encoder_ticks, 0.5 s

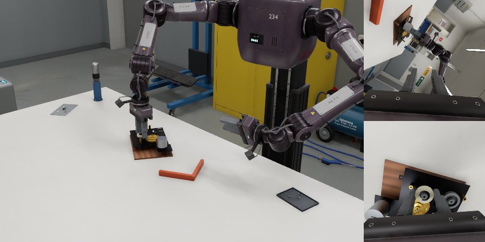R joints 95 46 -126 82 -58 7 -32, 520 -318 59, 1 0 -100, -34 -94 -1, 39. L joints 52 53 -88 88 -2 54 -8, 479 49 185, 0 -100 0, 50 0 86, 31. Torso joints 744. Base. Camera 1733 850 842, -72 -57 -40, -62 79 -1
3127,2566,614,2983,1394,2132,1683,39,2644,2646,1050,3053,2022,2665,1960,31,744,0,0,2048

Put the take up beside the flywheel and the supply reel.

3061,2501,671,2822,1302,2249,1594,29,2656,2646,1027,3052,2045,2666,1973,31,745,0,0,2048
